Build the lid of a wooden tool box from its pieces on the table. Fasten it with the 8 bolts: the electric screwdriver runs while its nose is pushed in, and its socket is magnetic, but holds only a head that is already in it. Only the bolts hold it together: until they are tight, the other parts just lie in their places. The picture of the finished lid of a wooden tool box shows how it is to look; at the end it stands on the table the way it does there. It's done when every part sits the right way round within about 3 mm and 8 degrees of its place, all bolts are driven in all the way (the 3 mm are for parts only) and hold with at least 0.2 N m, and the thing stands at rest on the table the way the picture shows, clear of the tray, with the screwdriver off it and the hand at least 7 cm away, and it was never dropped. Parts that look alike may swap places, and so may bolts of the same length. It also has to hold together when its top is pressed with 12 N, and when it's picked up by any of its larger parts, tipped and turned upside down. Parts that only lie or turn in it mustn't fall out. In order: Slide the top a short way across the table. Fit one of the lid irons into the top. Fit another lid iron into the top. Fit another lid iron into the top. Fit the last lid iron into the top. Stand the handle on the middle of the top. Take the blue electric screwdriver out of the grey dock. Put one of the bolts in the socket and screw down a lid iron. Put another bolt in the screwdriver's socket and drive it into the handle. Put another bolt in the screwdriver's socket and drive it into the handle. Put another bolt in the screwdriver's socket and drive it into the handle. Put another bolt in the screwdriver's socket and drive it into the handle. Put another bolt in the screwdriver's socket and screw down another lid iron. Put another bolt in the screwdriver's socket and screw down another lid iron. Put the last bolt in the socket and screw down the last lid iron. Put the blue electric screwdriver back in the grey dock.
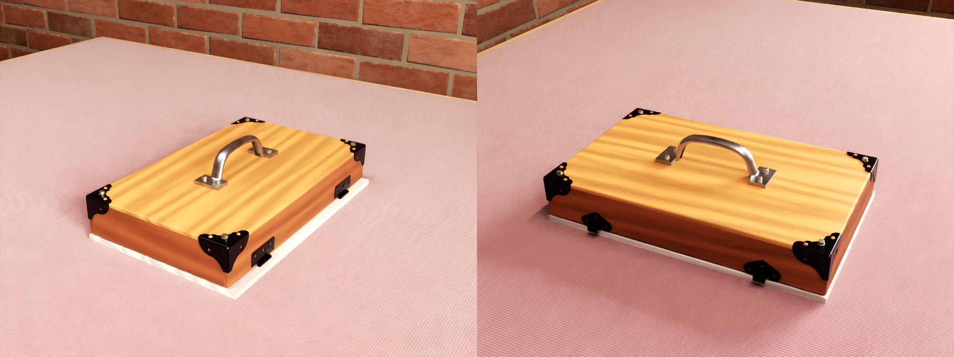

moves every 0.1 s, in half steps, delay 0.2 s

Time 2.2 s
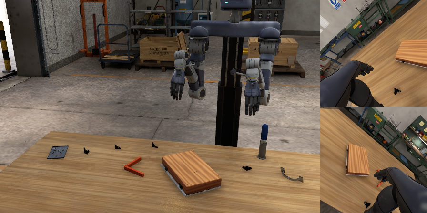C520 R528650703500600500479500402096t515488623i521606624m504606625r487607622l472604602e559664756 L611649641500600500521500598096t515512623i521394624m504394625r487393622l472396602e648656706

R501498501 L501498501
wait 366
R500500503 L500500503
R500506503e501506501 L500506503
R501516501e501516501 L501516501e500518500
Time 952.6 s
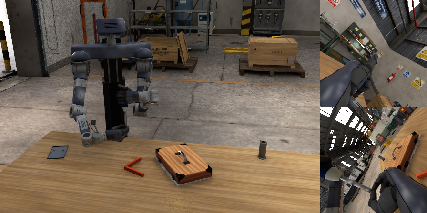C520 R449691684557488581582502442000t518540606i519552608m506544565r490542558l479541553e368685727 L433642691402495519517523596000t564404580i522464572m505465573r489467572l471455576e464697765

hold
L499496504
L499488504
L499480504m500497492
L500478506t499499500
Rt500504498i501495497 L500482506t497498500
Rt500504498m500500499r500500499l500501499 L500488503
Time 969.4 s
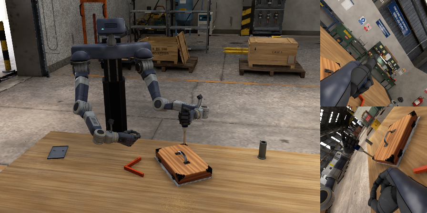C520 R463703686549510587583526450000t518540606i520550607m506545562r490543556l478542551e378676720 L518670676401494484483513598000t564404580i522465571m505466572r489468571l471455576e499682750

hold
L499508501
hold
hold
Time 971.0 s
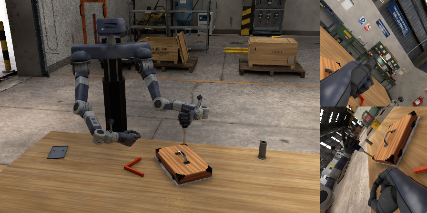C520 R463703686549510587583526450000t518540606i520550607m506545562r490543556l478542551e378676720 L518671676401494484483513598000t564404580i522465571m505466572r489468571l471455576e499683750

hold
L499508501
hold
hold
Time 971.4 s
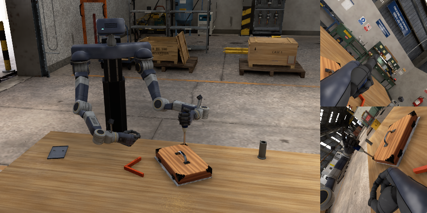C520 R463703686549510587583526450000t518540606i520550607m506545562r490543556l478542551e378676720 L518671676401494484483514598000t564404580i522465571m505466572r489468571l471455576e499683750

hold
hold
hold
L501508501
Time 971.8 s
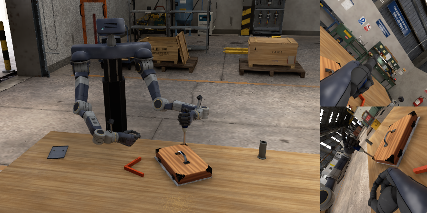C520 R463703686549510587583526450000t518540606i520550607m506545562r490543556l478542551e378676720 L518671676401494484483513598000t564404580i522465571m505466572r489468571l471455576e499683750

hold
L499508501
hold
hold
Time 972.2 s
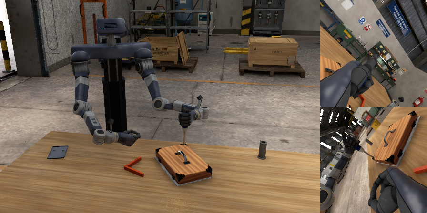C520 R463703686549510587583526450000t518540606i520550607m506545562r490543556l478542551e378676720 L518672676401494484483513598000t564404580i522465571m505466572r489468571l471455576e499682750

hold
hold
hold
hold
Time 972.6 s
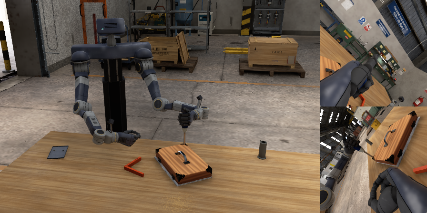C520 R463703686549510587583526450000t518540606i520550607m506545562r490543556l478542551e378676720 L518672675401494484483513598000t564404580i522465571m505466572r489468571l471455576e499683750

hold
hold
hold
hold
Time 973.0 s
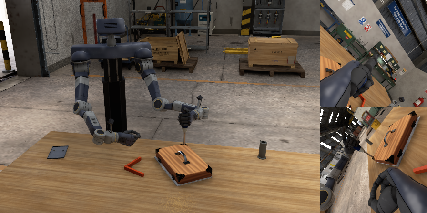C520 R463703686549510587583526450000t518540606i520550607m506545562r490543556l478542551e378676720 L518672675402494484483513598000t564404580i522465572m505466572r489467572l471455576e499683750

L500508503
hold
hold
hold
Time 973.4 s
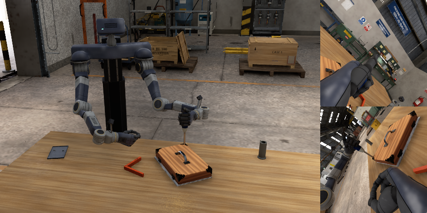C520 R463703686549510587583526450000t518540606i520550607m506545562r490543556l478542551e378676720 L518672676401494484483513598000t564404580i522465571m505466572r489467572l471455576e499683750

hold
L499508501
hold
hold
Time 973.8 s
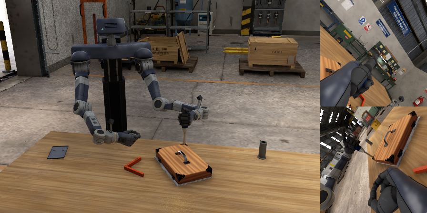C520 R463703686549510587583526450000t518540606i520550607m506545562r490543556l478542551e378676720 L518672676401494484483514598000t564404580i522465571m505466572r489467572l471455576e499683750

hold
hold
Le498496493
hold
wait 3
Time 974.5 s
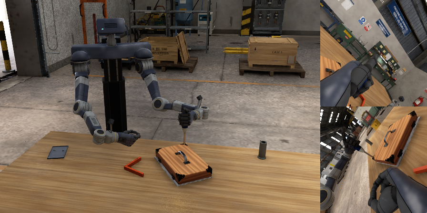C520 R463703686549510587583526450000t518540606i520550607m506545562r490543556l478542551e378676720 L518672676401494484483514598000t564404580i522465571m505466572r489467572l471455576e499682749

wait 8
L501502501
L500498500501498501500
L500494497501492501500
L500492497499490501500
L500492500499492501500
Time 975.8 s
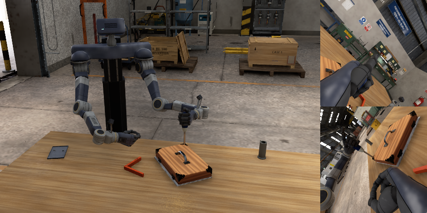C520 R463703686549510587583526450000t518540606i520550607m506545562r490543556l478542551e378676720 L518671675402494481481513597000t564404580i522465571m505466572r489467572l471455576e498683749

L499488501
L497486506499506499500
L496486510500512497500
L497490506500504497500
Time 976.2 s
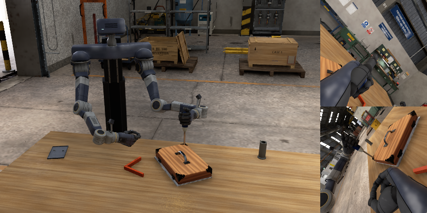C520 R463703686549510587583526450000t518540606i520550607m506545562r490543556l478542551e378676720 L518669675402493480479513597000t564404580i522465571m505466572r489468571l471455576e497683749

L497492500499496499500
hold
hold
hold
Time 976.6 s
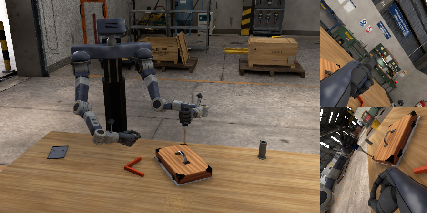C520 R463703686549510587583526450000t518540606i520550607m506545562r490543556l478542551e378676720 L518668675402493481480513597000t564404580i522465571m505466572r489468571l471455576e497683749

L497496503501500499500
hold
hold
hold
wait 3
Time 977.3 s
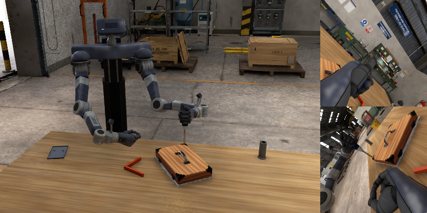C520 R463703686549510587583526450000t518540606i520550607m506545562r490543556l478542551e378676720 L518668675402493481480513597000t564404580i522465571m505466572r489468571l471455576e497683749

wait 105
R496498504499498501500t500506497i501494497m500499501
R492500509495496503500t501513492i502489492m500499502r500499501l501500501 L496490502
R485500514491494508500t501516490i502486490 L496482502
R480502520487492512500t501512492i501490492m500499504r500499502l501499502 L499478501
R477502523481488515500t500504497i500499498m500499507r500499506l501498503 L497476503
R473504527478486518500t499496500i499507500m500499508r500499505l500499505e469498496 L496476502
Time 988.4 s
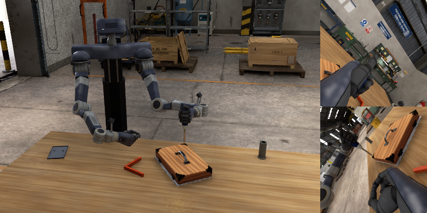C520 R461704688545516588583527452000t518541606i520550607m506544564r490542557l478542552e374677720 L518666675402493481480513597000t564404580i522465571m505466572r489468571l471455576e497683749

R471504530476484521500t499497500i499505501m500500506l500499503 L493476502
R468504530476484521500t500494501i499507502m500500504r500500502 L490476502
R468504530476484521500i499505501r500500502l500500502 L489474503
R469506531474484523500t500496500r500500502l500500502 L487472502
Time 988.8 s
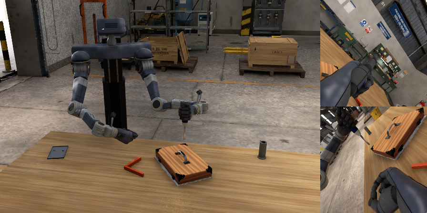C520 R456706693532537587584532456000t517539606i519555608m506543573r490541562l478540556e367678720 L518662675402493481480513597000t564404580i522465571m505466572r489468571l471455576e496682748

R471506533473484521500t500497500i499503500r500500502 L487472502500502500500
R468506533474482520500r500500502l500500501 L480474501
R465506533474482520500l500500501 L472476502500502500500
R464506532473482519500r500499501 L466478502500504500500
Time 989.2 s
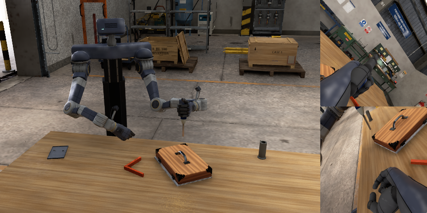C520 R448708699514557581583537459002t518534606i518560608m507543574r490541565l478540558e361678721 L516657675402493481481513597000t564404580i522465571m505466572r489468571l471455576e495682747

R462506533473482516500l501499501 L466480502
R461508535473482516500e470496503 L466480502499502501500
R460508536473482516500 L465478503499504501500
R460506536473480516500 L462480504
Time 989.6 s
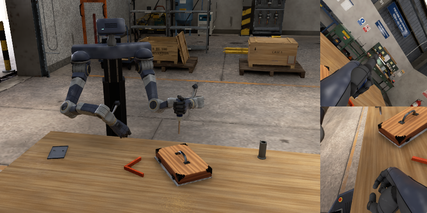C520 R440710706496573568583540462003t518533606i518560608m507543574r490540566l479539559e355678722 L509652675402492483482512598000t564404580i522465571m505466572r489468571l471455576e490684747

R460508536473480516500 L462480501500504500500
R459508533472482513500 L462480501
R457508534471480512500 L462480501500504500500
R454508531472478510500 L462480504500504500500
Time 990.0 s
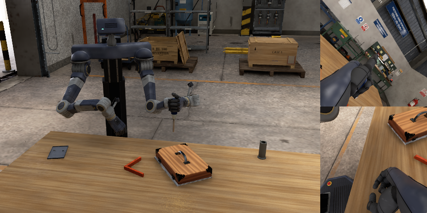C520 R431713713478584549584542465003t518533606i518560608m507543574r490540566l479539560e349679724 L501648675401490486485512598000t564404580i522465571m505466572r489468571l471455576e486685747

R449506530472478507500 L462480504499504501500
R445506529471478506500e452502527 L463480502
R442506526469478505500 L463478502500502500500
R440506525470478503500 L462478504500504500500
